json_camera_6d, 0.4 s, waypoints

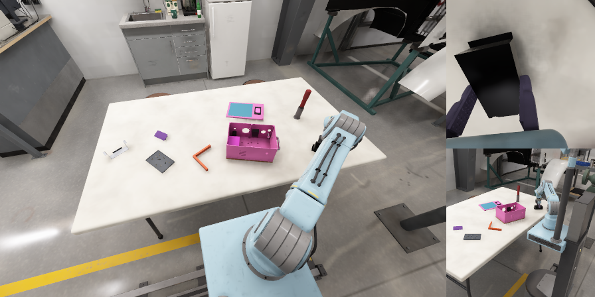R 589 10 972, 15 70 70, -48 67 -56, 57. Base. Camera 1564, 0 -63 -78
{"arm": {"position": [0.589, 0.010, 0.972], "rotation": [0.866, 0.251, -0.432, -0.477, 0.673, -0.565], "gripper": 0.057}, "base": [0.000, 0.000, 0.000]}

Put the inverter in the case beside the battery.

{"arm": {"position": [0.574, -0.065, 0.880], "rotation": [0.849, 0.277, -0.450, -0.507, 0.667, -0.546], "gripper": 0.048}, "base": [0.000, 0.000, 0.000]}
